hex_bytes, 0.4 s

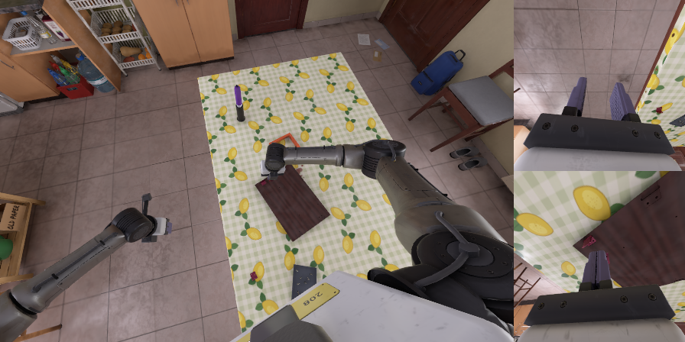R 60 777 282, -5 100 -6, 100 6 8, 0. L -352 714 47, 0 100 0, 100 -1 7, 40. Base. Camera 872, 0 93 36, 100 0 0

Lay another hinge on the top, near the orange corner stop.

9659ED77280E819D8EFFF80080080080080080092F800800800
